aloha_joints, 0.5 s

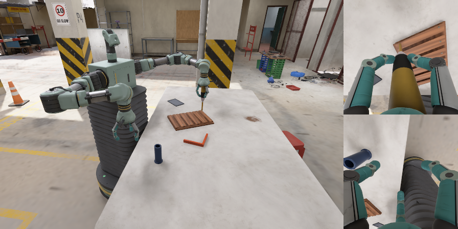R joints 102 66 -98 118 -120 110 20, 411 -339 169, -1 0 -100, -100 7 1, 96, tips 0 -56 147, 48 28 147, -49 28 147. L joints 103 52 -106 77 -112 100 -44, 565 395 163, 5 -1 -100, 80 -60 4, 30, tips 0 24 145, 16 -12 145, -21 -12 146. Torso joints 304. Base. Camera 981 -919 702, -42 78 -47, 88 47 0
[1.794, 0.899, -1.853, 1.347, -1.958, 1.747, -0.762, 0.21, 0.000, 0.024, 0.145, 0.016, -0.012, 0.145, -0.021, -0.012, 0.146, 1.780, 1.153, -1.704, 2.058, -2.092, 1.925, 0.346, 0.67, 0.000, -0.056, 0.147, 0.048, 0.028, 0.147, -0.049, 0.028, 0.147, 0.304, 0.000, 0.000, 0.000]

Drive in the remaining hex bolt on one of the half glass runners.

[1.778, 0.903, -1.849, 1.346, -1.953, 1.731, -0.758, 0.11, 0.000, -0.007, 0.127, -0.020, 0.009, 0.115, 0.018, 0.012, 0.114, 1.778, 1.154, -1.702, 2.055, -2.088, 1.921, 0.344, 0.68, 0.000, -0.056, 0.147, 0.049, 0.028, 0.147, -0.049, 0.028, 0.147, 0.304, 0.000, 0.000, 0.000]
